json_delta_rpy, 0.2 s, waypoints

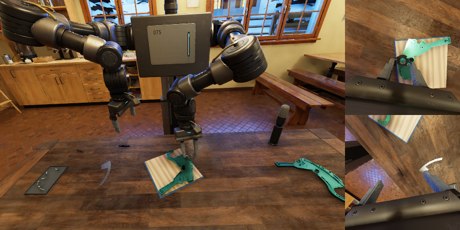R 335 -213 223, -17 -7 -98, 94 -31 -14, 110. L 403 69 91, 23 9 -97, 20 -98 -4, 43. Base. Camera 913 33 572, -87 -5 -49, -3 100 -5

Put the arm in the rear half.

{"right": {"position": {"x": -21.8, "y": -21.5, "z": -44.0}, "rotation": {"roll": -3.0, "pitch": -0.3, "yaw": -14.7}}, "left": {"position": {"x": 4.4, "y": -30.5, "z": -10.5}, "rotation": {"roll": -1.0, "pitch": -2.3, "yaw": 4.9}, "grip": 0.30}}
